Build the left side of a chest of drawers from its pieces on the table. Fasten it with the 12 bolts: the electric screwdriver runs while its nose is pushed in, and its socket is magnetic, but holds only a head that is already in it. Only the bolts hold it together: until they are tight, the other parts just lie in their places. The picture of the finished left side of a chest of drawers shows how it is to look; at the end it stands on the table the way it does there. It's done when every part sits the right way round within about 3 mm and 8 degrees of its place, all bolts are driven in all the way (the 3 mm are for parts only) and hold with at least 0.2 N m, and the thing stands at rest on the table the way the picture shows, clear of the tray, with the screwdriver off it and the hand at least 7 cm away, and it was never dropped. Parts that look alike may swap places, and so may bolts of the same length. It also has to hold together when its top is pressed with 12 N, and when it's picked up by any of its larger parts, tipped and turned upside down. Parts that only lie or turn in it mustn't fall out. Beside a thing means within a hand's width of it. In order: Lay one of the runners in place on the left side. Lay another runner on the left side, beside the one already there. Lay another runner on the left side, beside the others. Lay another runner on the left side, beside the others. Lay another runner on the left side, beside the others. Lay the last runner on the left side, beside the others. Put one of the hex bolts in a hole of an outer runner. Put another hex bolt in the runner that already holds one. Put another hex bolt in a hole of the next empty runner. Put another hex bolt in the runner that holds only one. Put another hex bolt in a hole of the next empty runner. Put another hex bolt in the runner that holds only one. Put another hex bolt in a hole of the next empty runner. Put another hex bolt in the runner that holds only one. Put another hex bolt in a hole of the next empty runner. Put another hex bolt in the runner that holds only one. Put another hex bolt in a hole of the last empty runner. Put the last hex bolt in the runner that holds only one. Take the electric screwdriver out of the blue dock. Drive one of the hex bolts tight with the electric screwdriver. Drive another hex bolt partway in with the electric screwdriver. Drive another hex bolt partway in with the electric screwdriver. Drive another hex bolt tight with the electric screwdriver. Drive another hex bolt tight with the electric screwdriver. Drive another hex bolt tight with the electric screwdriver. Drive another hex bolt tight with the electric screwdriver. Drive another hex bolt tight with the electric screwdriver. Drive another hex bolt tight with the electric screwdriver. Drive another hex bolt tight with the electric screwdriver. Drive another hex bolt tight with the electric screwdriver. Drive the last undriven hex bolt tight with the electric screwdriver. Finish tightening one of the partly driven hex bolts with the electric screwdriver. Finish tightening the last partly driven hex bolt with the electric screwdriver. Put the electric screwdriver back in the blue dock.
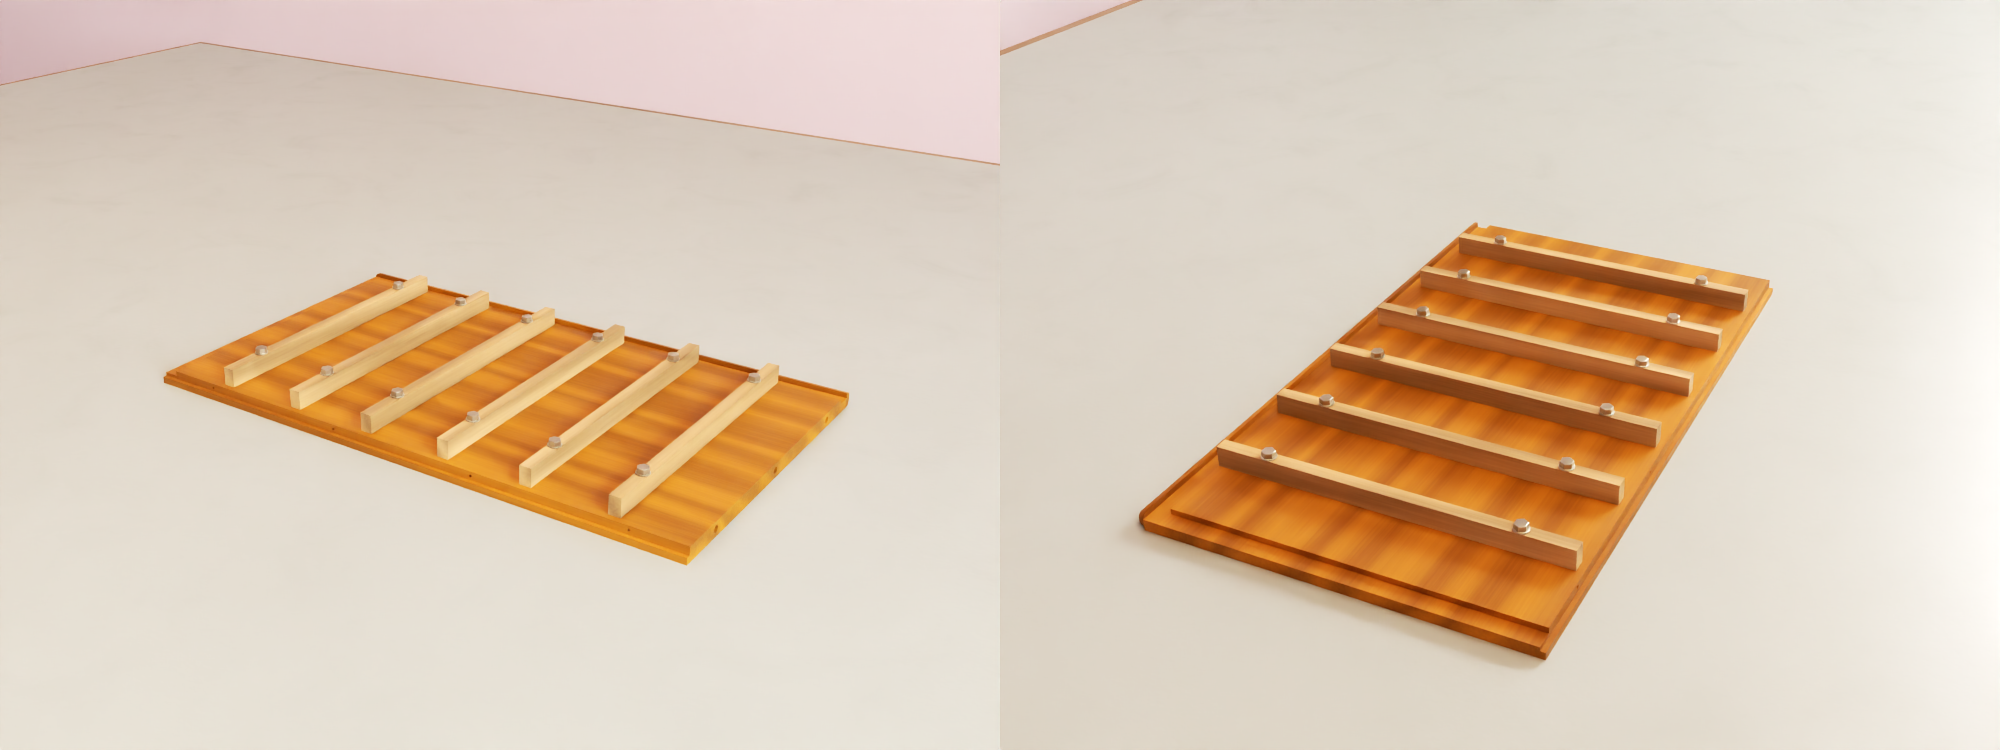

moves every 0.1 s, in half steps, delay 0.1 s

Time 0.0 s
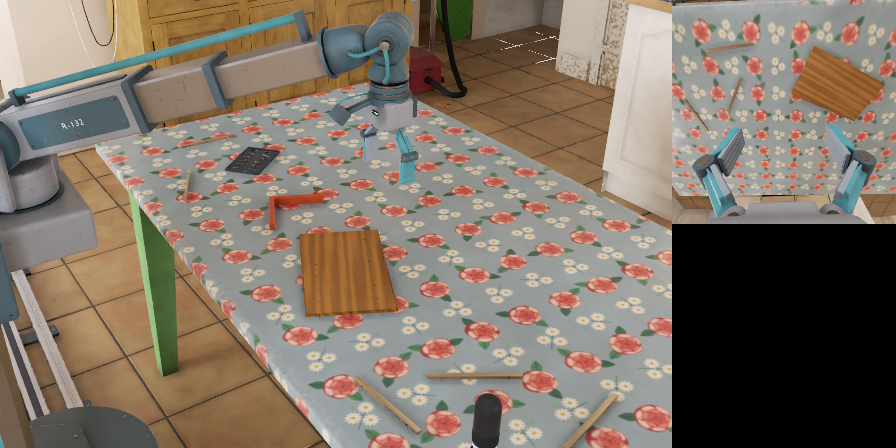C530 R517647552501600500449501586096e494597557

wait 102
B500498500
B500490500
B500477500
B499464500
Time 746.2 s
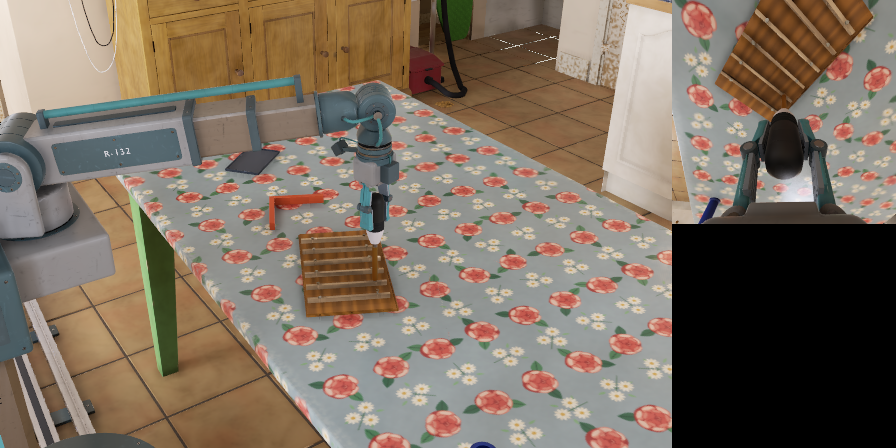C530 R513688583501600500568499573036e488633580

hold
hold
hold
R500510500
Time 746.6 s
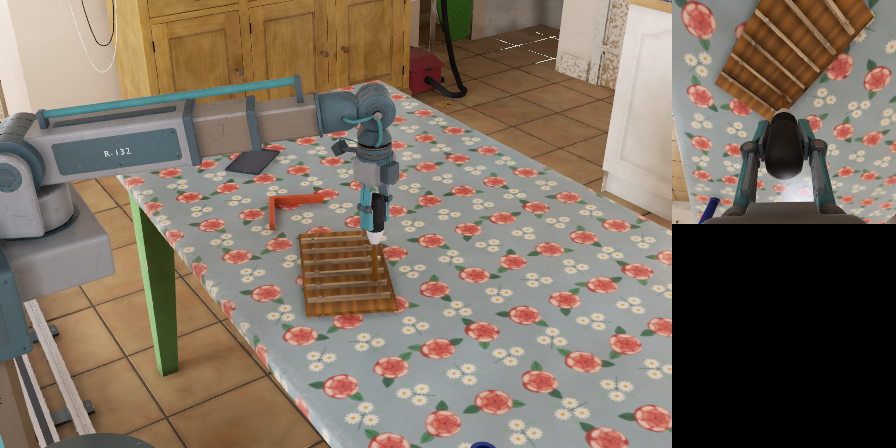C530 R513688583501600500568499573036e488633580

R498512499
R498514499
R500514500
R500516500
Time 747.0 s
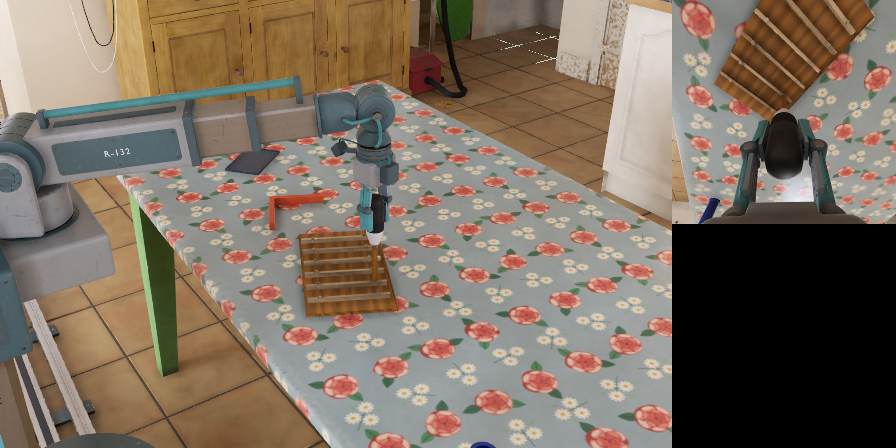C530 R513688583502600500568499573036e488633580

R500518500
R500520500
R500522500
R501524498
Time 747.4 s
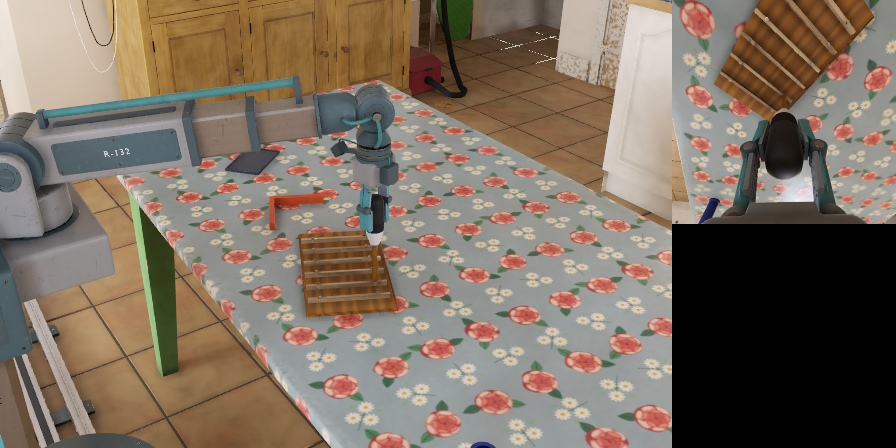C530 R513688583502600500568499573036e488633580

hold
hold
hold
hold
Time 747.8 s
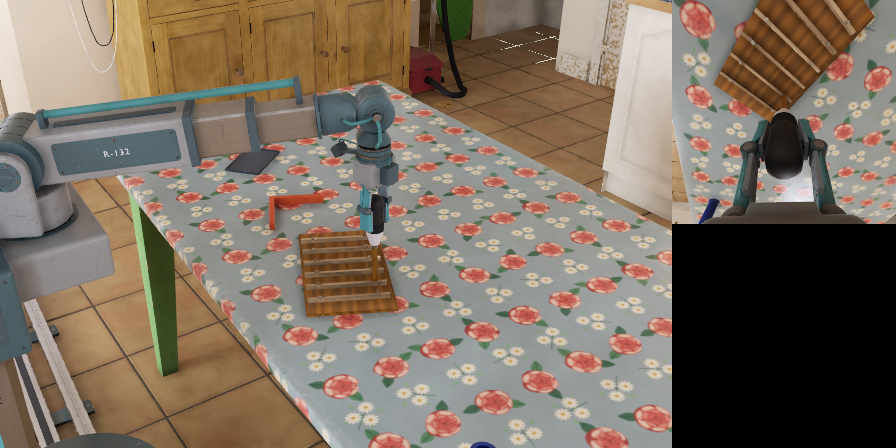C530 R513688583502600500568499573036e488633580

R500522500499500502500
hold
hold
hold
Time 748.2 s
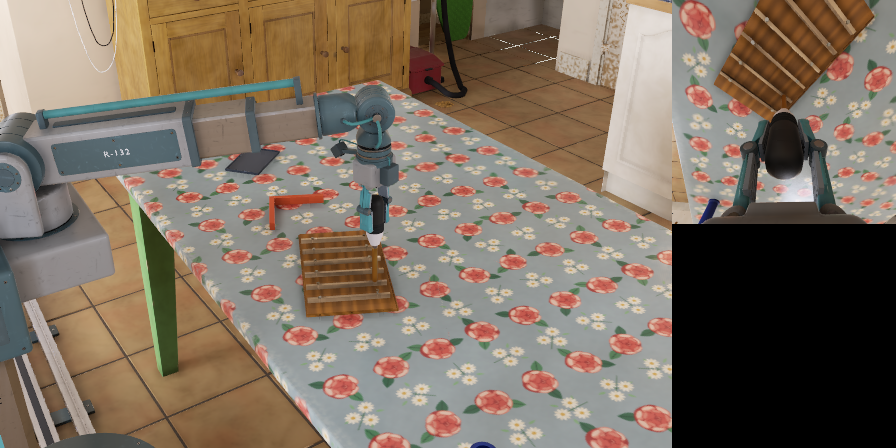C530 R513689583502600500568499573036e488633580

hold
hold
hold
hold
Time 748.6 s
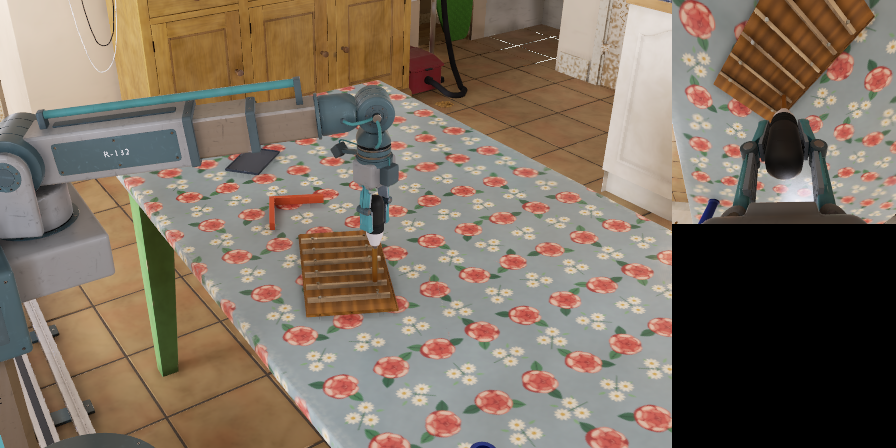C530 R513689583502600500568499573036e488634580

hold
hold
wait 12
R500516500
R500510500
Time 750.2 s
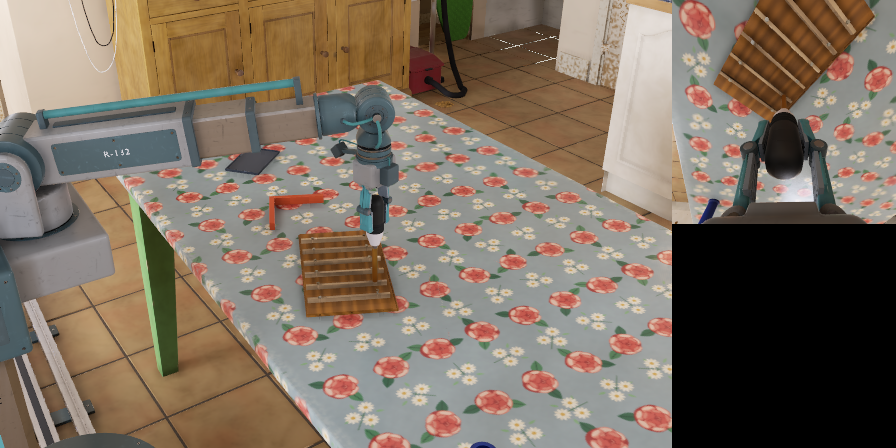C530 R513689583502600500568499573036e488634580

R501504498500500503500
R502500497
R503498492505500503500
R505500486509500504500
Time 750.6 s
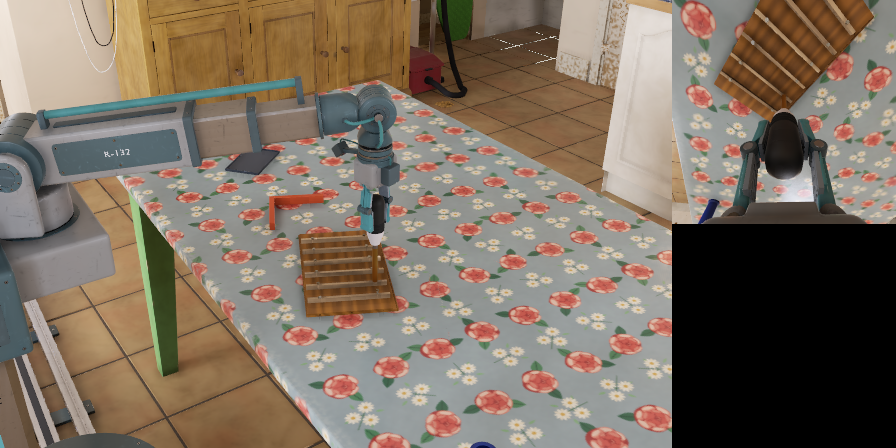C530 R513688582501600501568499573036e488633580

R507504480514500508500
R510506472520500509500
R513506468524500512500
R514508463528500512500
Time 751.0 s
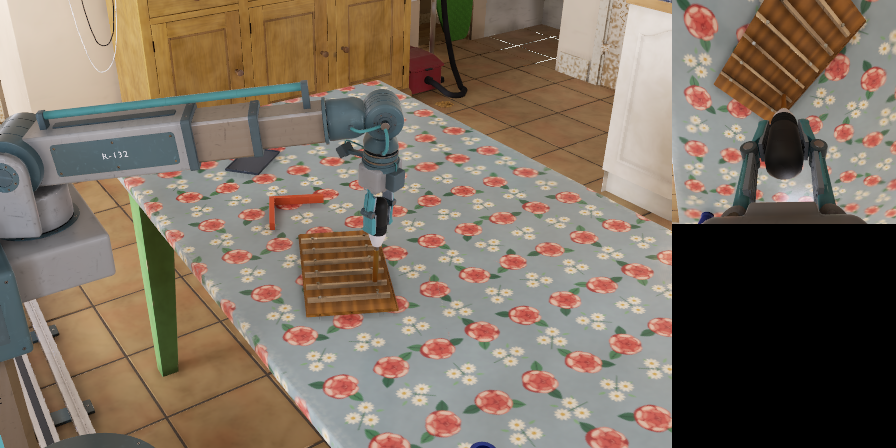C530 R515688579497599510569495573036e491633573

R515510462530500514500
R516512460531500515500
R515512464528498515500
R515512469525498513500
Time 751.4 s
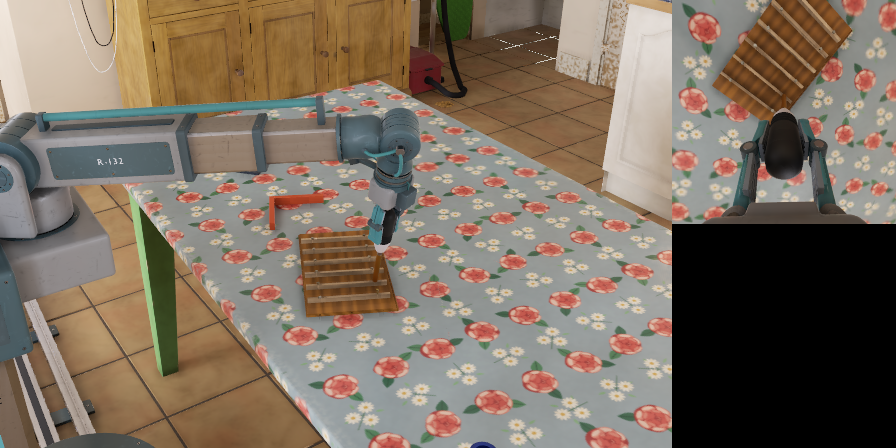C530 R517689573490596528569487571036e497635560

R513510475520498509500
R508504481514500508500
R504488488
R501466496496500499500
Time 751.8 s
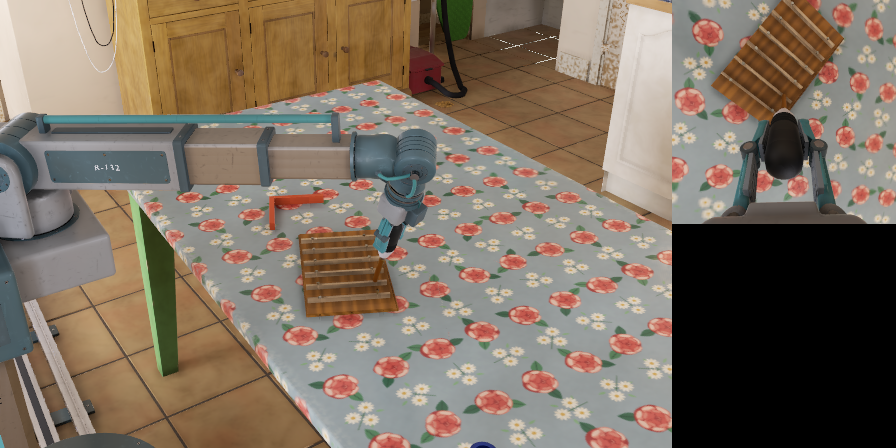C530 R519691569484591539570483569036e503639550

R497452500485500494500
R497454508474500489500
R496464512469500485500
R498474513464500485500
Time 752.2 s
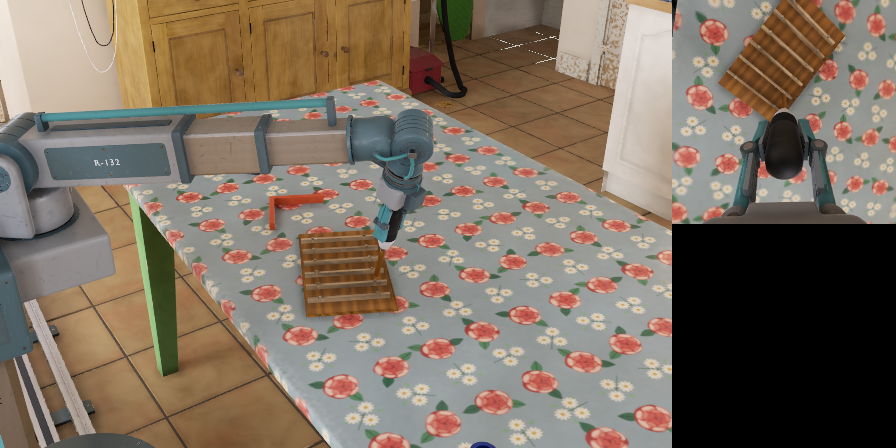C530 R519684569488595530569487571036e502633552

R496484512466500486500
R496490512468500487500
R496498509472500488500
R496504509475500490500
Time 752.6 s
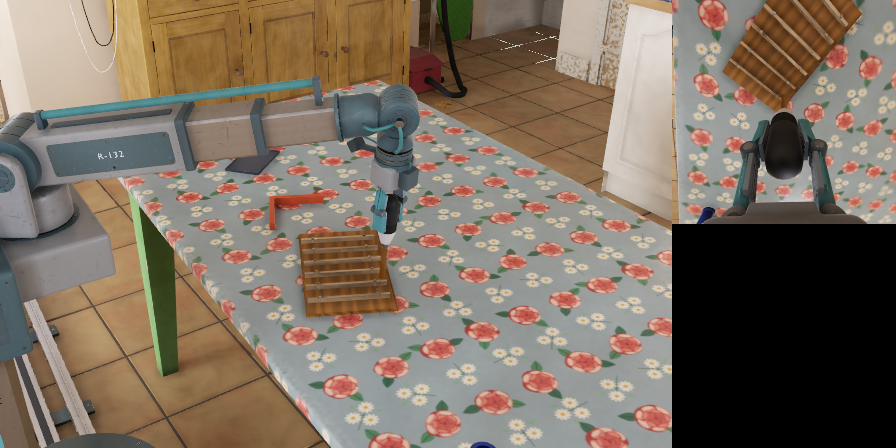C530 R518681571496599511569495573036e497628563

R497510508481500492500
R498516503487500494500
R499516502
hold
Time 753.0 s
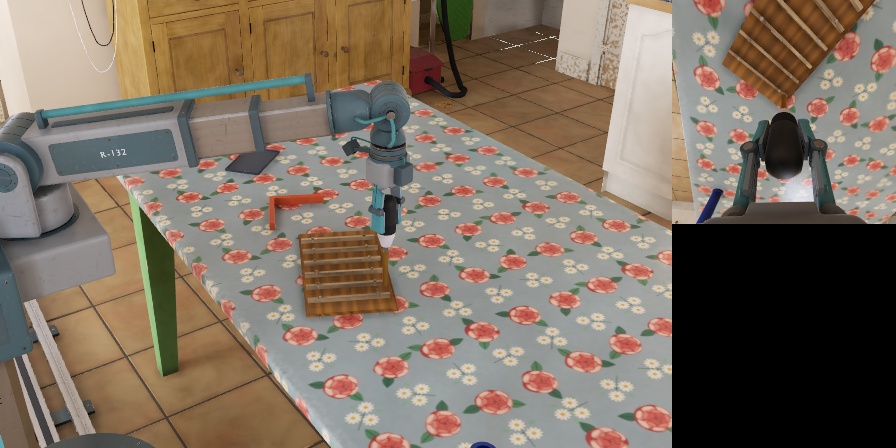C530 R518683572500600500568500573036e494628570

hold
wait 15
R496498499
R486500500
R477500501
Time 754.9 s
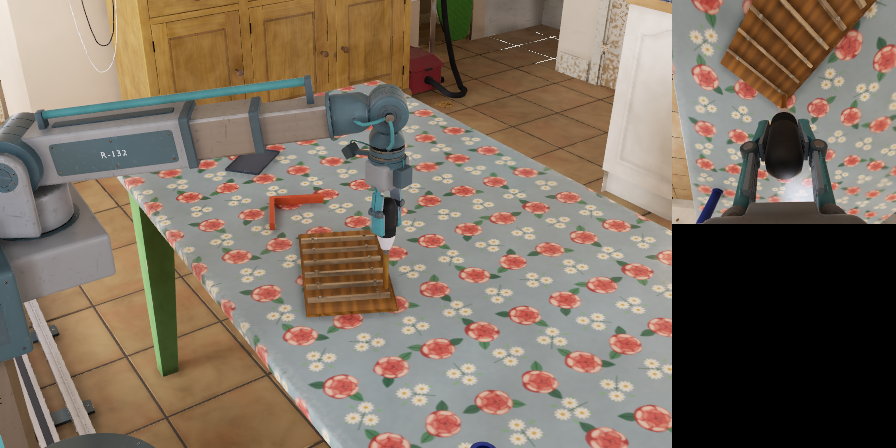C530 R518684572501600500568500573036e493630571

R477500501
R483500500
R490500500
R494502501
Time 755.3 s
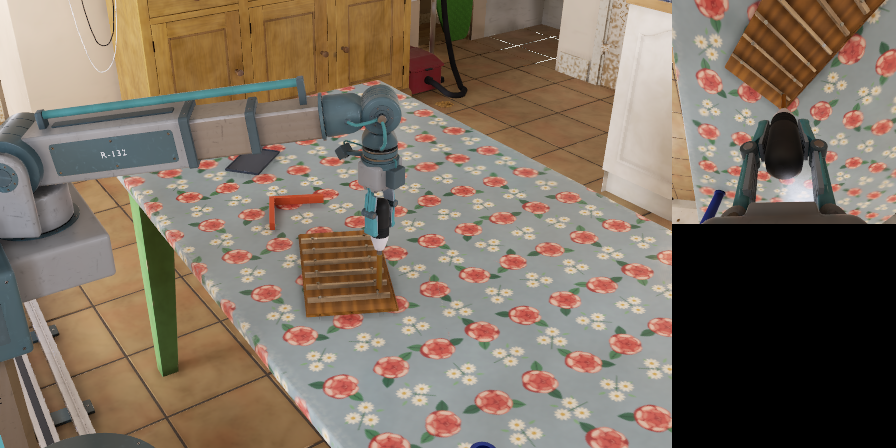C530 R515685572501600500568500573036e490630571

R497502500
hold
R500502500
R500502500500516500500
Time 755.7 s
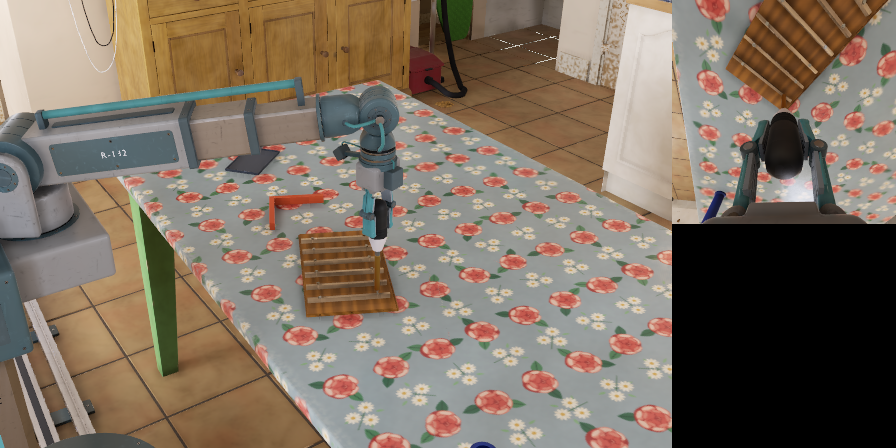C530 R514685572501600500568500573036e489630571

R500502500500554500500
R500500500500594500500
R500498500499618502500
R500498500500628503500
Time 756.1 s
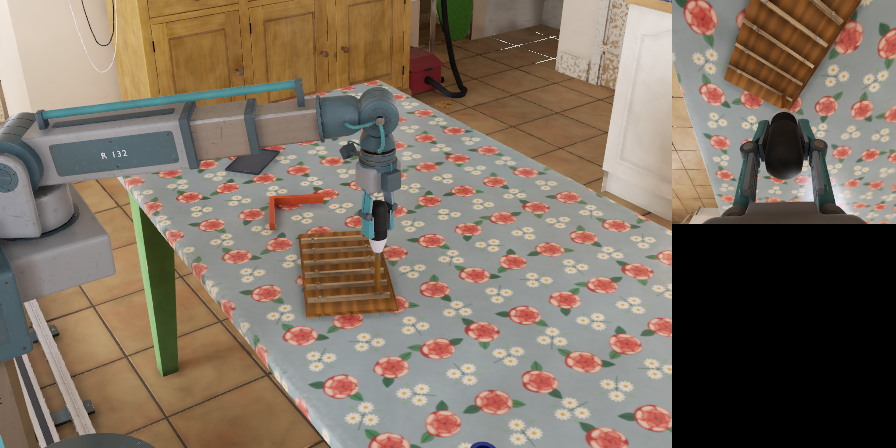C530 R514686572501600499584500554036e489631571

R500498500502632501500
R498498499502618501500
R497498500502578501500
R499498502502524501500
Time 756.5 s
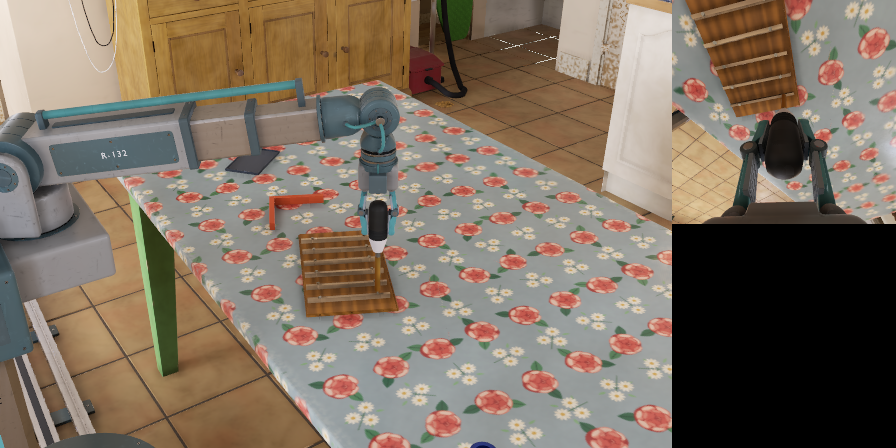C530 R514686572500600500599500484036e489631571

R499498502500458500500
R499498502500410500500
R500498500501382498500
R500500500503372500500
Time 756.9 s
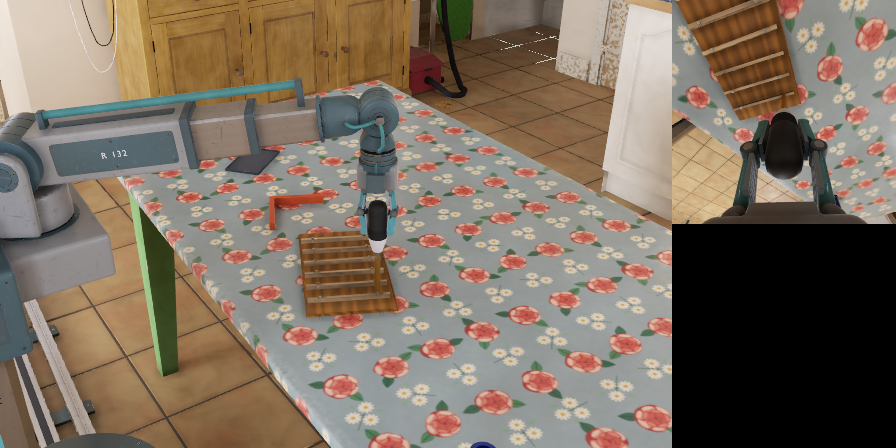C530 R514686572500600499600500492036e489631571

R500500500503368500500
R502500501503382500500
R499500502502420501500
hold
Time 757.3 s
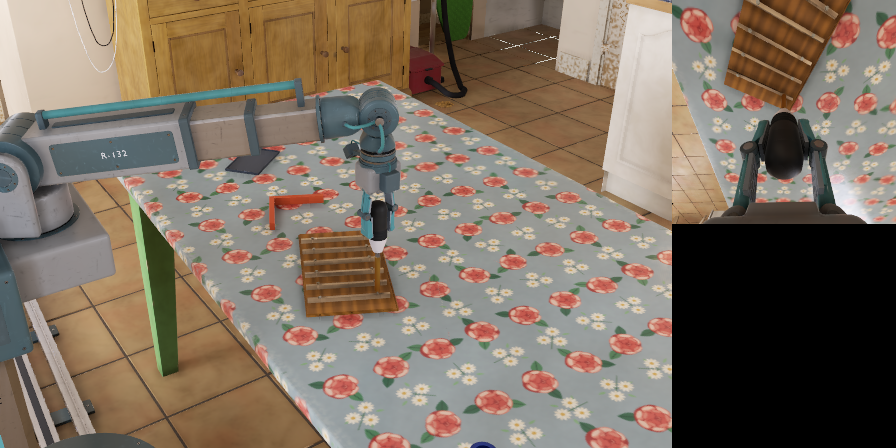C530 R514686572501600500580500560036e489631571

R499500502
hold
hold
R500500500502500501500
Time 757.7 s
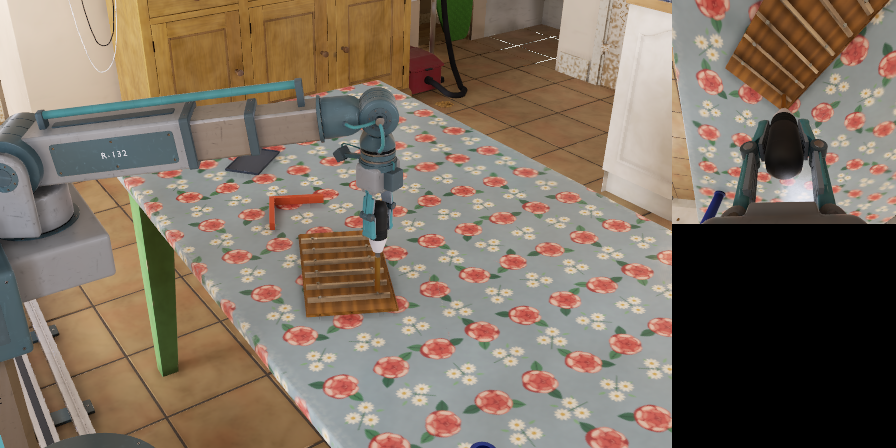C530 R514686572501600499568500573036e489631571

hold
R501498498
hold
R502498497
R501498496
hold
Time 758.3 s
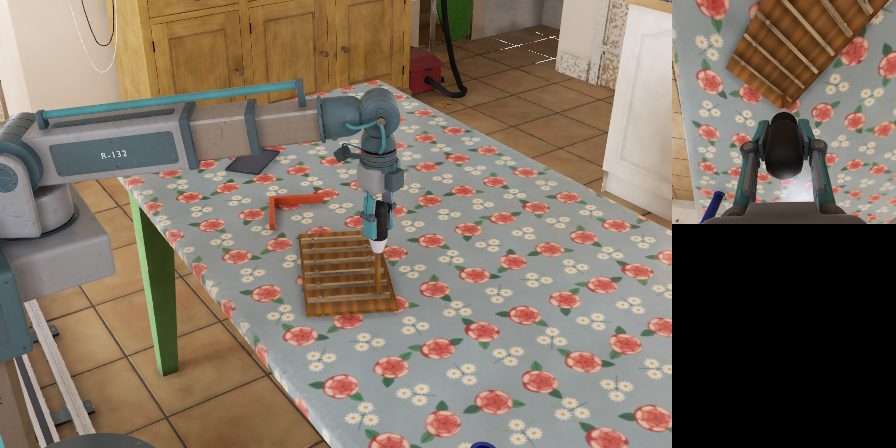C530 R514686572500600500568500573036e489631571

hold
R500500500
R500502500
R499504502
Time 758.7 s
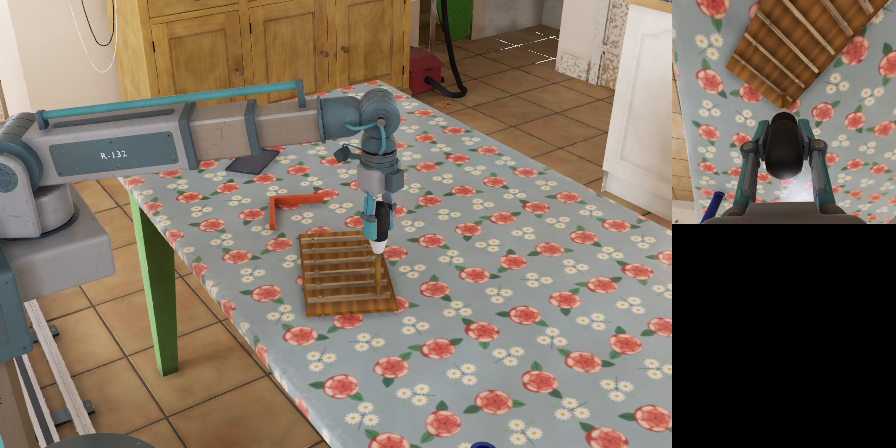C530 R514686571501600500568499573036e489631570

R497508500
R497510500
R498512499
hold
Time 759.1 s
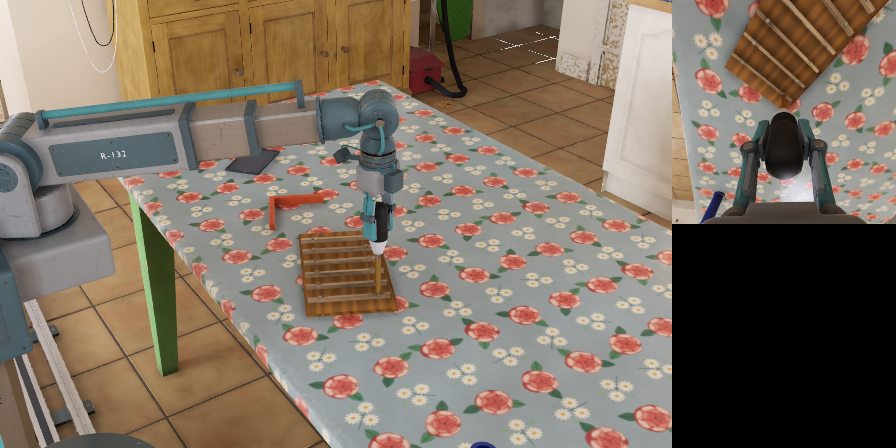C530 R514687571501600500568499573036e489631570

hold
hold
hold
hold
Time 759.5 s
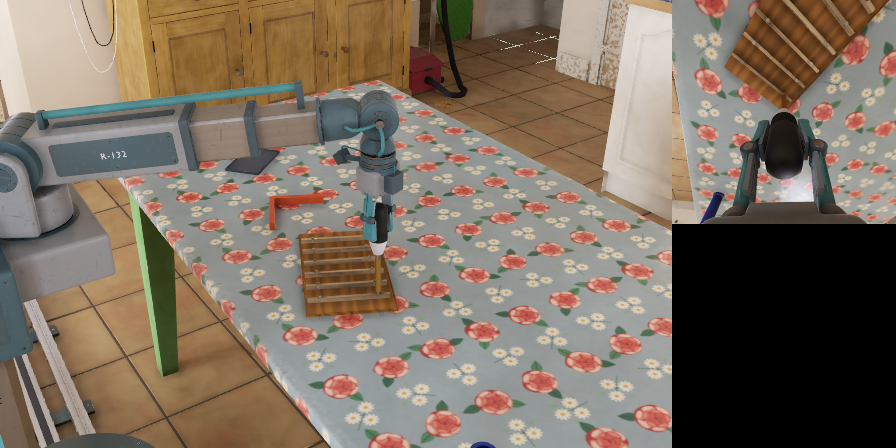C530 R514687571501600500568499573036e489632570

hold
hold
R500508500
hold
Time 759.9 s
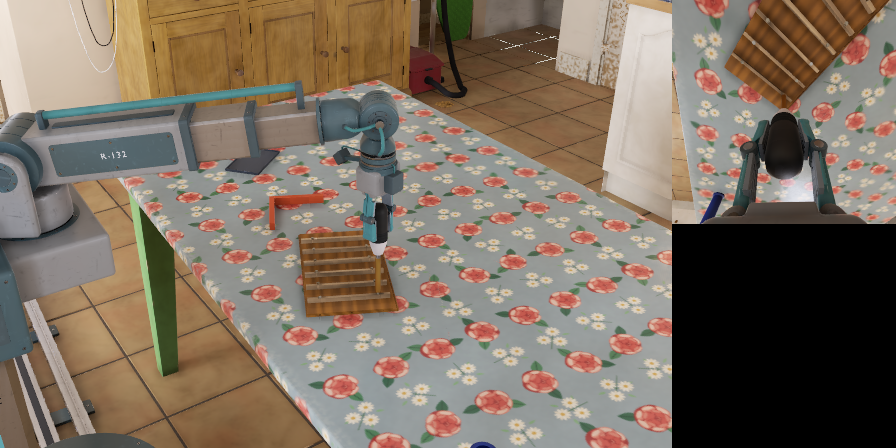C530 R514687571501600500568499573036e489632570

hold
hold
hold
hold
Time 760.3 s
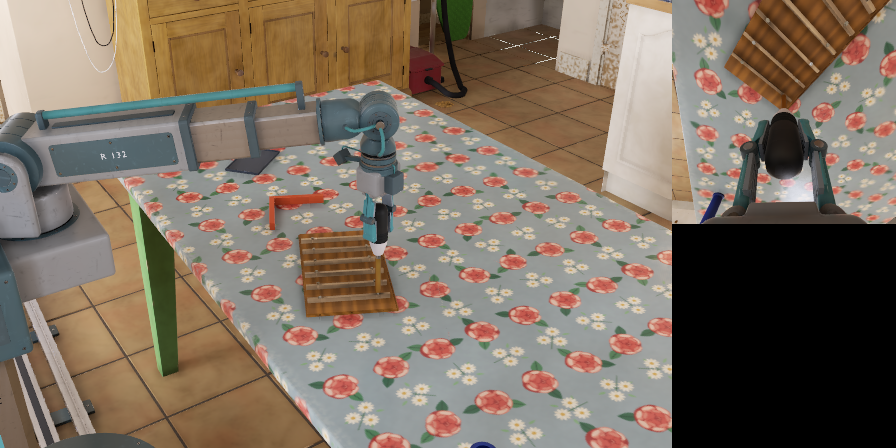C530 R514687571501600500568499573036e489632570

hold
R499508502
hold
hold
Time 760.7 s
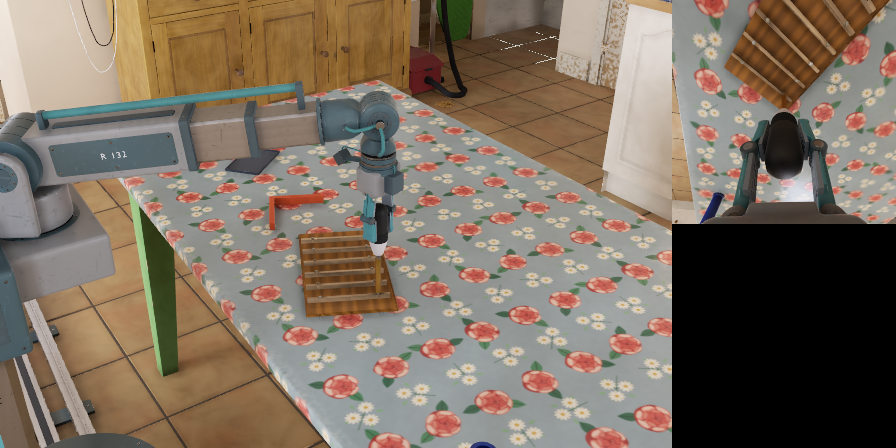C530 R514687571501600500568499573036e489632570

hold
hold
hold
hold
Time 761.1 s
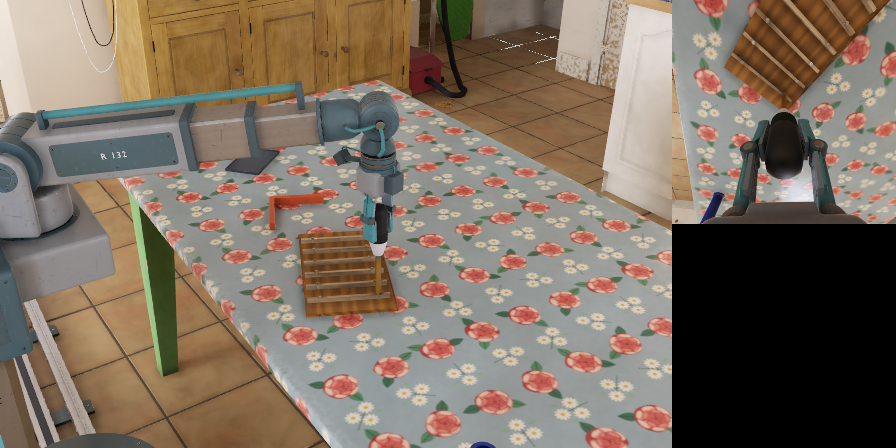C530 R514687571501600500568499573036e489632570

R500508500
hold
hold
hold
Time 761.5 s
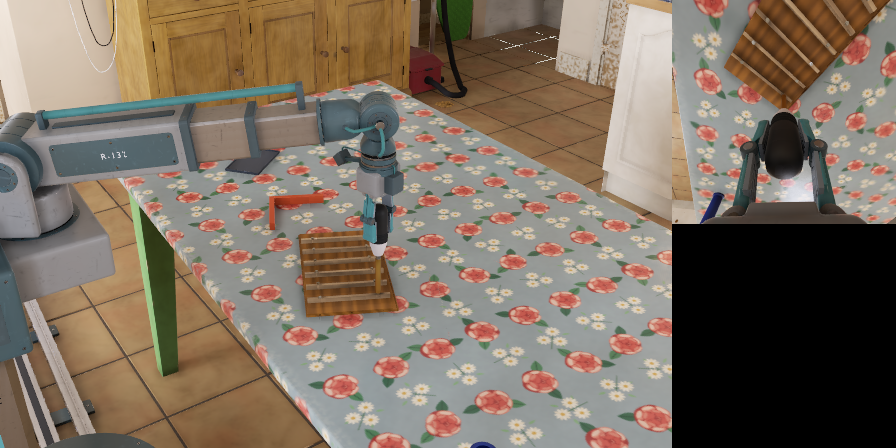C530 R514687571501600500568499573036e489632570

hold
hold
hold
hold
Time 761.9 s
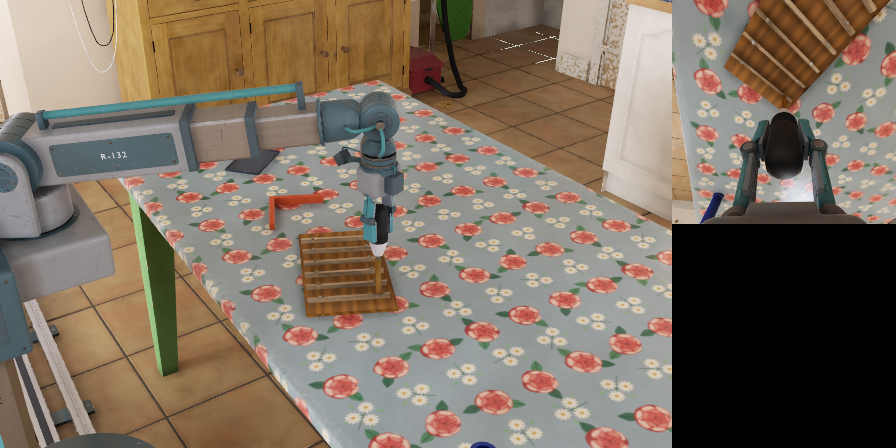C530 R514688571501600500568499573036e489632570

hold
hold
hold
hold
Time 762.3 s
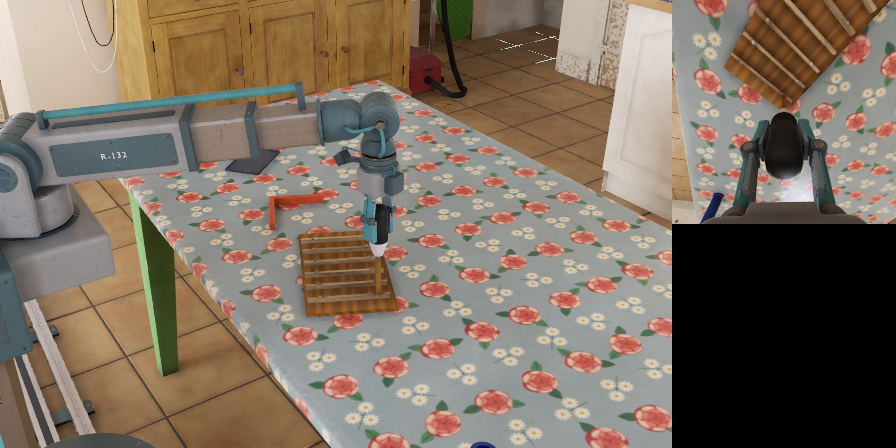C530 R514688571501600500568499573036e489632570

R500508500
R500510500
hold
R500512500
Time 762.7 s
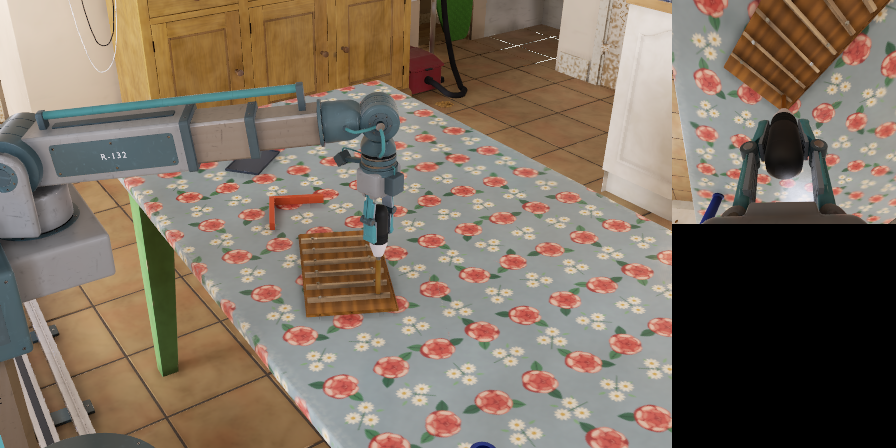C530 R514688571501600500568499573036e489633570

R499512502
R499512502
R499514502
R500514500
